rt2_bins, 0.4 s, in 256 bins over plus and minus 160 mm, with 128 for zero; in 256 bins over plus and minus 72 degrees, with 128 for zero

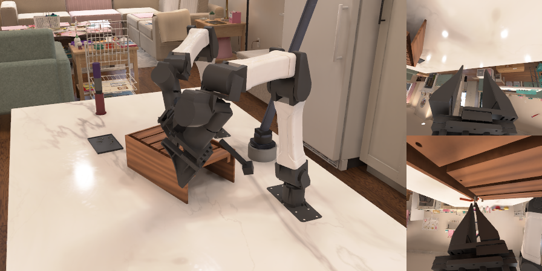R 351 112 906, 6 73 -68, -98 -9 -18, 6. L 415 395 957, 46 -38 -80, 65 76 1, 45. Camera 699 1231 1443, -33 -86 -40, -93 36 0

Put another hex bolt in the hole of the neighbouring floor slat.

0 128 128 126 128 128 128 249 128 128 128 128 128 128 101
